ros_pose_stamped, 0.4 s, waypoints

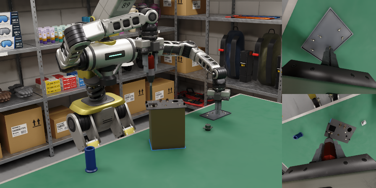R 409 -46 1110, 0 0 -100, 9 100 0, 33. L 395 440 789, 0 0 -100, 89 45 0, 2. Base. Camera 1397 -947 1420, -73 62 -30, 66 75 -4
right_pose: {position: {x: 0.4087, y: -0.0459, z: 1.1101}, orientation: {x: 0.044, y: 0.999, z: -0.002, w: 0.001}}
right_gripper: {position: 0.0331}
left_pose: {position: {x: 0.3954, y: 0.4397, z: 0.7889}, orientation: {x: 0.523, y: 0.852, z: 0.000, w: 0.001}}
left_gripper: {position: 0.0019}
base: {forward: 0.0000, left: 0.0000, turn_left: 0.000}

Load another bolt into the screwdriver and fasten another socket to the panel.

right_pose: {position: {x: 0.4058, y: -0.0398, z: 1.1155}, orientation: {x: 0.044, y: 0.999, z: -0.002, w: 0.001}}
right_gripper: {position: 0.0228}
left_pose: {position: {x: 0.3944, y: 0.4369, z: 0.7947}, orientation: {x: 0.532, y: 0.847, z: -0.002, w: 0.002}}
left_gripper: {position: 0.0000}
base: {forward: -0.0001, left: 0.0000, turn_left: 0.000}
